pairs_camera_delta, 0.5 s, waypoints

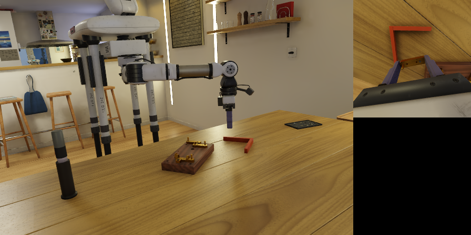R 222 23 1064, 8 97 23, -21 24 -95, 63. Base. Camera 399, -7 -97 -24

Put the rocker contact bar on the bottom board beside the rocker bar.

position x=-78 y=+19 z=-49 rotation rx=-2.6 ry=-36.4 rz=-8.8 grip=-10
